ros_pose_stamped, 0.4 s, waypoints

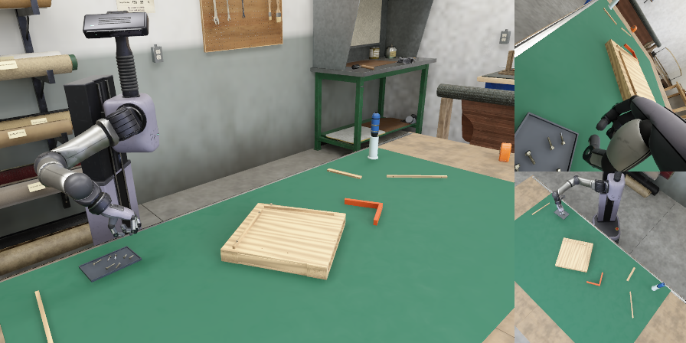R 214 -547 79, 1 -4 -100, 91 42 -1, 3, tips 15 28 91, 15 51 92, 5 36 62, -8 34 55. Base. Camera 715 -1499 654, -12 92 -37, 99 11 -4
pose: {position: {x: 0.2135, y: -0.5474, z: 0.0787}, orientation: {x: 0.538, y: 0.843, z: -0.015, w: 0.014}}
gripper: {position: 0.0029}
thumb: {thumb_x: 0.0148, thumb_y: 0.0280, thumb_z: 0.0908}
index: {index_x: 0.0149, index_y: 0.0508, index_z: 0.0919}
middle: {middle_x: 0.0055, middle_y: 0.0362, middle_z: 0.0618}
ring: {ring_x: -0.0082, ring_y: 0.0335, ring_z: 0.0550}
base: {forward: 0.0000, left: 0.0000, turn_left: 0.000}

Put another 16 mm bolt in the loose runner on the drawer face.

pose: {position: {x: 0.1953, y: -0.5590, z: 0.0211}, orientation: {x: 0.525, y: 0.851, z: -0.001, w: 0.000}}
thumb: {thumb_x: 0.0149, thumb_y: 0.0280, thumb_z: 0.0909}
index: {index_x: 0.0147, index_y: 0.0507, index_z: 0.0919}
middle: {middle_x: 0.0054, middle_y: 0.0363, middle_z: 0.0620}
ring: {ring_x: -0.0083, ring_y: 0.0338, ring_z: 0.0545}
base: {forward: -0.0001, left: -0.0001, turn_left: 0.001}
